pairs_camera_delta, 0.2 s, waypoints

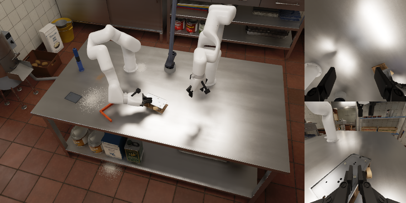R -26 -10 1742, 99 6 13, 4 77 -63, 11. L 288 -64 1605, 4 65 75, -83 44 -33, 84. Camera 2156, -4 -65 -76

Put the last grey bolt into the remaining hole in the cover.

R: position x=-41 y=-3 z=-25 rotation rx=+16.6 ry=-3.4 rz=+5.9 | L: position x=+0 y=+0 z=+0
